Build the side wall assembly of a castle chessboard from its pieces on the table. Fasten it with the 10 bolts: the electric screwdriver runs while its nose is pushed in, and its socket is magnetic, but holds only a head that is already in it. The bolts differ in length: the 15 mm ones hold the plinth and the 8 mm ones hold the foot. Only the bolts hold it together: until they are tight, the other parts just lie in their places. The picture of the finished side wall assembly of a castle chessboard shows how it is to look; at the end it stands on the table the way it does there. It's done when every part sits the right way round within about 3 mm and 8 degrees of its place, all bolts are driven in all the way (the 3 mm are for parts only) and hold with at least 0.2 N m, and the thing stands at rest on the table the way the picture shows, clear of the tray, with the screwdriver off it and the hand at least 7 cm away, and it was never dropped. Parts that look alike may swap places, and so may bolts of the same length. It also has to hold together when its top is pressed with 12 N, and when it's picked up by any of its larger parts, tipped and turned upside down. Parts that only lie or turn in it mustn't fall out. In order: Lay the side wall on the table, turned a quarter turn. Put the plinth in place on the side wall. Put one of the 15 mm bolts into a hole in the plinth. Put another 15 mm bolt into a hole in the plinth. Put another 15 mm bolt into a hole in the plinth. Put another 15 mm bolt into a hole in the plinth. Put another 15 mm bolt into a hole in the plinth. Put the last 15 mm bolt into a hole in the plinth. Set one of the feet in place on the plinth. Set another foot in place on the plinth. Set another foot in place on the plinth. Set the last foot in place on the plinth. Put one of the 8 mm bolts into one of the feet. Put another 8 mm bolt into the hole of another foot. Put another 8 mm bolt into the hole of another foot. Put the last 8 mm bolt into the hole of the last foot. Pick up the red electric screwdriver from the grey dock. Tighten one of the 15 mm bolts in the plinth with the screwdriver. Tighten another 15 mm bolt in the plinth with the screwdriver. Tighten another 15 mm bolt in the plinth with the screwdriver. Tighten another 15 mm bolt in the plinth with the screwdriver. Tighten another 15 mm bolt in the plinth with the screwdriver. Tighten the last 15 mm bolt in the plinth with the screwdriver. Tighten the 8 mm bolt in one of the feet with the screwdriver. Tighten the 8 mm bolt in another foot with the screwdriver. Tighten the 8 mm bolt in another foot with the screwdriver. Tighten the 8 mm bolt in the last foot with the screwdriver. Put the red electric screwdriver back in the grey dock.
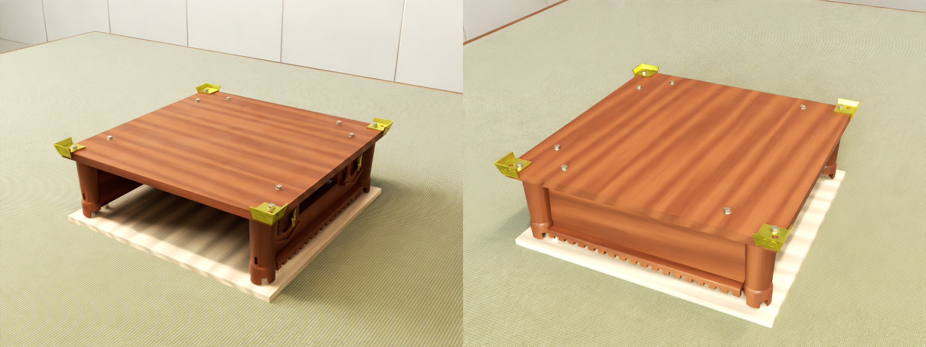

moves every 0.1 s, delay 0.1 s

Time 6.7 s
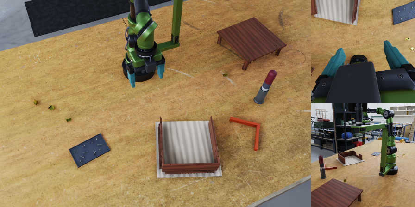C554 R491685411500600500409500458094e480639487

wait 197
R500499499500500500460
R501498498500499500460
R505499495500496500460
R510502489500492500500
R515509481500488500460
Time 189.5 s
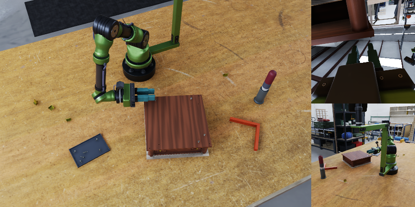C554 R498736435600504508492503600024e455661451

hold
hold
hold
hold
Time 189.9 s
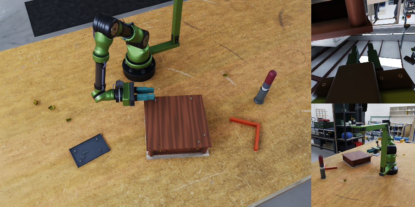C554 R498735435600504508492503600024e455659452

hold
hold
hold
hold
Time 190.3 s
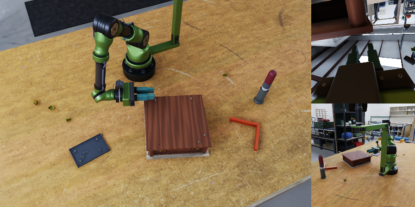C554 R498735435600504508492503600024e455660452

hold
hold
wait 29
R500500499501499500504
R499499498501499501500
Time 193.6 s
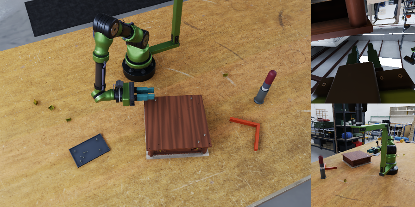C554 R498735435600504508492503600024e455660452

R495500496501498505500
R488504493503496510497
R480512488505494516500
R471521482506493522500
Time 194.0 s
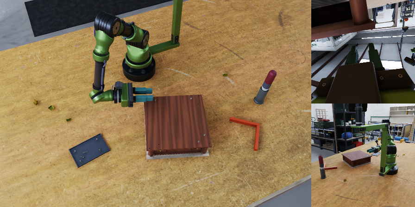C554 R495736433599511512488500599028e457658452

R465526477506494525500
R462527474506496527500
R460527472505498527500
R458525470503500526500
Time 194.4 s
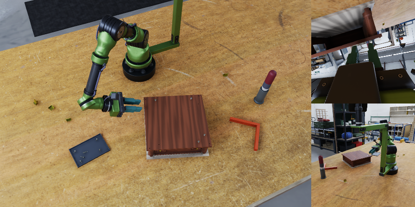C554 R481746424587543522482486597025e461660449

R457522468502503526500
R456518466501504526500
R456514464499505525500
R456513463498506524500
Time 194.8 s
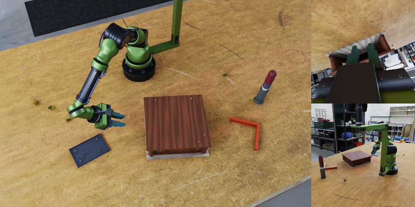C554 R463755409565573523492477597025e465665443

R457511462497508523500
R458507462495508522500
R459504462493508521500
R461503462493509520500
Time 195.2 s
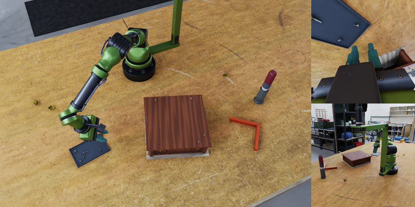C554 R444759393539591514509481598025e467671438

R466504465493509518500e507515489
R473505471493507514500
R481505480494505509500
R489505489497503505500
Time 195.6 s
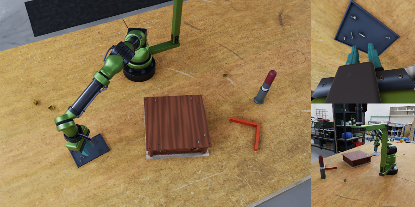C554 R430761378515599501524495597025e469678433

R495504495499501503500
R498503499499500501500
hold
hold
